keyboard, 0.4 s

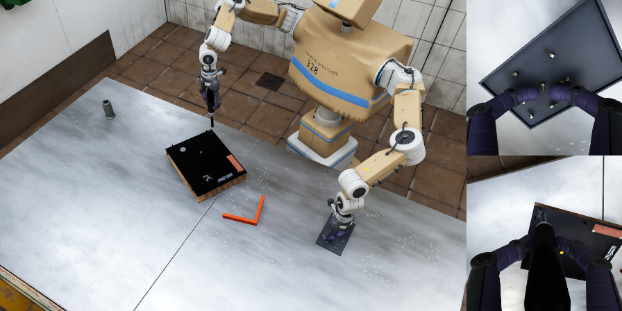R -93 1062 1210, 0 100 -2, 70 -1 -71, 22, tips 0 -19 145, 0 19 146. L 365 1265 717, 0 100 1, 91 0 41, 10, tips 0 14 130, 0 -13 131. Base. Camera 1270, 0 75 66, 100 0 0

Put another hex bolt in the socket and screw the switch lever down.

R> x15 L> a2 s1
